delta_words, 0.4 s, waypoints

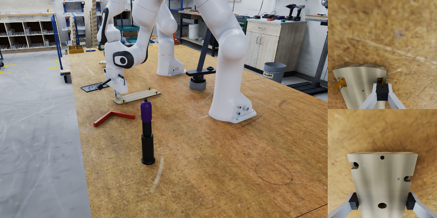R -416 471 1842, 0 100 0, -8 0 -100, 74. L -253 481 1174, 0 100 0, -57 0 82, 0. Camera 509, 0 44 90, 100 0 0

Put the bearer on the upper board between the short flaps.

R up 6 tipaway 0 close 10 L down 1 tipaway 0
